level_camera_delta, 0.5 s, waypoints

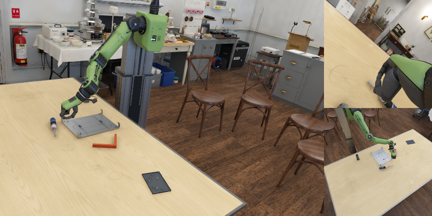R -416 777 1431, -17 98 5, -81 -11 -57, 0, tips 18 40 106, 20 52 107, 6 44 65, -10 42 57. Base. Camera 1657, 6 40 91, 99 -15 0

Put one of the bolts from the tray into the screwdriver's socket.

R487502505500501500500t500503499i500496498m500500500r500499501 B632483348
